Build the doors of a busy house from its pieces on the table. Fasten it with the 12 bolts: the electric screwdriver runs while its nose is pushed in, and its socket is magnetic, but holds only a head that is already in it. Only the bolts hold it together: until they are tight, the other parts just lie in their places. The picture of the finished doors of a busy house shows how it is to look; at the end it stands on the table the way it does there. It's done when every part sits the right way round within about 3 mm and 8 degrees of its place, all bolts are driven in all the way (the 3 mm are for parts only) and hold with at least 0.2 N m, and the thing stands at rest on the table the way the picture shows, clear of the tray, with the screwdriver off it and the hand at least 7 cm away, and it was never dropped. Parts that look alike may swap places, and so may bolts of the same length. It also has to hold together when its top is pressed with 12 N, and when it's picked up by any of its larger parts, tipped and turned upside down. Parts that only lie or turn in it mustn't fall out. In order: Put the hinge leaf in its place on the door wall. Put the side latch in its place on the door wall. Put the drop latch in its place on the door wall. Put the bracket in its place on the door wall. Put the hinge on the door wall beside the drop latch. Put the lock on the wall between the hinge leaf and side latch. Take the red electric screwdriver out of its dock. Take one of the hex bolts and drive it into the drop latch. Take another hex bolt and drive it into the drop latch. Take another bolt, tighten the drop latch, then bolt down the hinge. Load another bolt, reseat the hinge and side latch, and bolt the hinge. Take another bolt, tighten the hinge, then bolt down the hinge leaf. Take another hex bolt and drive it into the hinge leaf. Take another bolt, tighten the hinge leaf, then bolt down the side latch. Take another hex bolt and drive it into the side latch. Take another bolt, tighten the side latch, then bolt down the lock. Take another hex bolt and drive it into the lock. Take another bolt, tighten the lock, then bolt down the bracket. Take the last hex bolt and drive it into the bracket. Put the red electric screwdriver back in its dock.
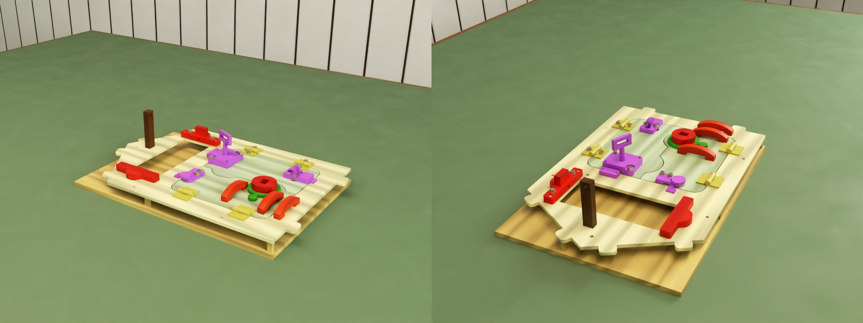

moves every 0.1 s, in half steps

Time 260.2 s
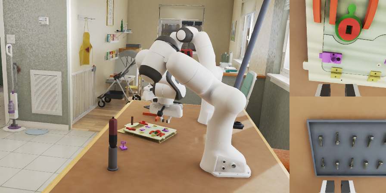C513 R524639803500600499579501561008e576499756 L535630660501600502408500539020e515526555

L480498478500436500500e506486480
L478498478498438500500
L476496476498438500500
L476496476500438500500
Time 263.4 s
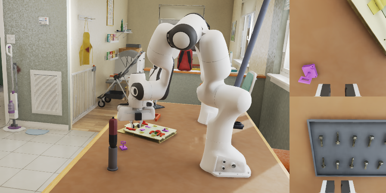C513 R524639803500600499579501561008e576499756 L492624612500600499595500531020e543496543

L474498470498438500500e508494504
L474498474500440500500
L474500472500438500500
L474498476500438502500
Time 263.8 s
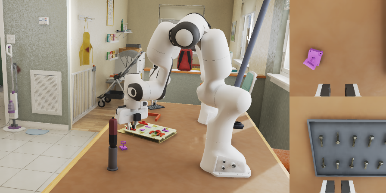C513 R524639803500600499579501561008e576499756 L487624606501600499570500571020e545494544

L474496474498438502500
L478498476498440500500
L480500478500440500500
L486502482500444500500
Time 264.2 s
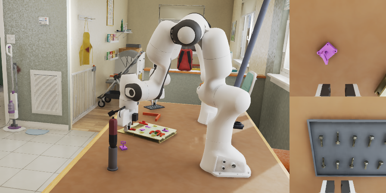C513 R524639803500600499579501561008e576499756 L482624601502600499529500596020e546493546

L488502484500450502500e500500502
L486504484500466502500
L480510478500484500500
L484518484
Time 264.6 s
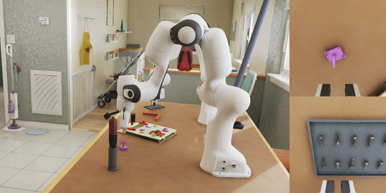C513 R524639803500600499579501561008e576499756 L479625598501600500503500600020e545494546

L494524492498500500500
L500522500
L502516500500500500500
L500508500
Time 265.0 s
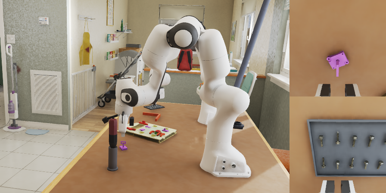C513 R524639803500600499579501561008e576499756 L478629596501600499502501600020e541497545

hold
L500500500
hold
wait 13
L500504500
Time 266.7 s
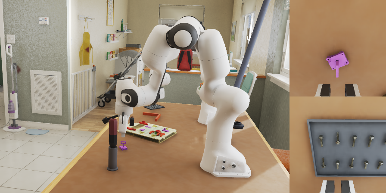C513 R524639803500600499579501561008e576499756 L478630596501600499502501600020e541497545

L502516500
L504528500500500500494
L504532500
L502528500
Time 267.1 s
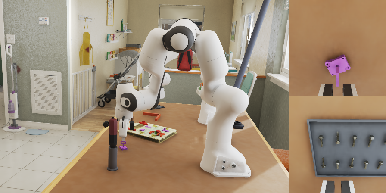C513 R524639803500600499579501561008e576499756 L478636596502600499502501600014e537500545

L500522500
L500518500
L500512498
L500508498
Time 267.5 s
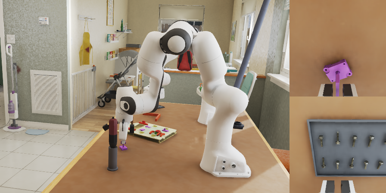C513 R524639803500600499579501561008e576499756 L478639596501600499502501600014e534502545

hold
L500504502
L500504502
hold
